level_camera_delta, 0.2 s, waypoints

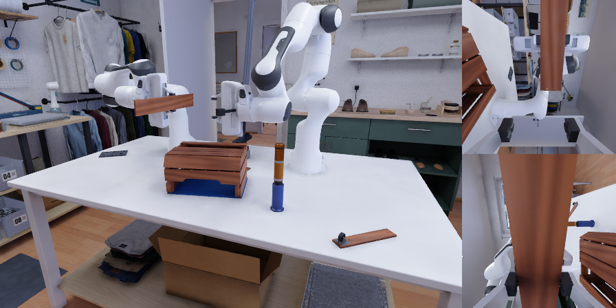R -218 110 1021, 87 5 -50, -4 100 3, 49. L -63 139 1060, -92 0 39, 0 -100 1, 62. Camera 468, 0 29 96, 100 1 0

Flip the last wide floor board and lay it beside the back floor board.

R549516500499490496490 L500500500
